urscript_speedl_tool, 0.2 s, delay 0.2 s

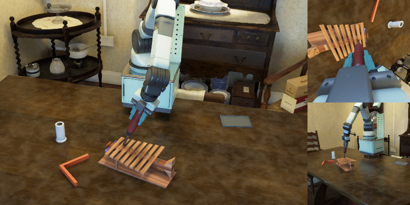R -37 849 1289, -34 93 16, -83 -37 41, 32. Camera 1072, 2 51 86, 100 -4 0

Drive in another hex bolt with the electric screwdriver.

speedl(in_tool([0.040, 0.059, -0.013, 0.76, 0.02, -0.01]), a=5)
rq_move(255)
